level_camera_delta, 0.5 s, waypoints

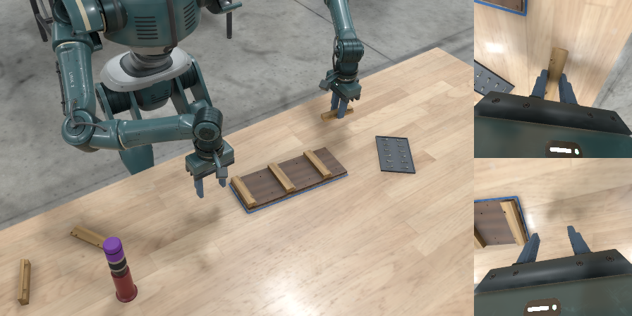R -61 876 794, 0 100 0, -83 0 -56, 56. L 310 885 1114, 0 100 -1, -44 0 90, 24. Base. Camera 949, 0 70 72, 100 -1 0

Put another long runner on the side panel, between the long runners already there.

R381491459501477499500 L480492409500601499476 B500500500
